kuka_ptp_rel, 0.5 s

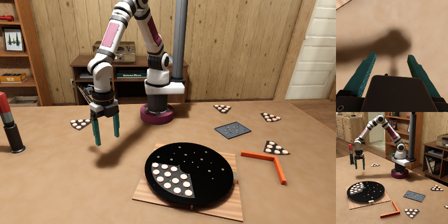R joints 34 30 111 -11 45 -85, 312 -210 95, 1 1 -100, 61 -79 0, 63. Camera 951 -117 520, -88 16 -46, 16 99 4

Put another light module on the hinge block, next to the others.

PTP_REL {A1 15.24, A2 -1.38, A3 3.83, A4 0.56, A5 -2.86, A6 15.05}
GRIP(66.1)
